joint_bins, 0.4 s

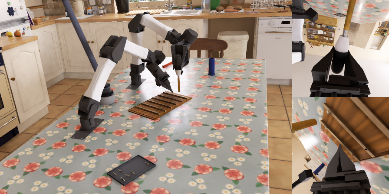R joints 68 39 80 34 113 -53, 344 125 795, 52 22 -82, -75 -35 -57, 0. L joints 13 5 113 9 16 -36, 397 61 952, 0 -99 -17, 100 0 1, 36. Camera 767 -1321 1389, -34 86 -38, 94 34 -7

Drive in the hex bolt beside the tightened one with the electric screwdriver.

124 105 144 140 118 127 0 130 130 133 117 128 131 114
